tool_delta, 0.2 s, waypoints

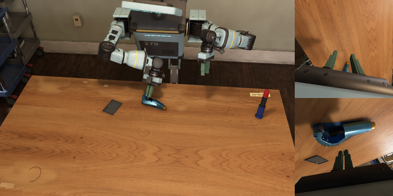R -33 1311 1401, -26 81 -53, 82 -10 -56, 6. L 295 1124 1382, -3 94 -35, -60 -30 -74, 40. Base. Camera 2157, -2 69 72, 100 3 0

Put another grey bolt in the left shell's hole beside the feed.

R520516505506492488494 L500500501500500500500 B500500500
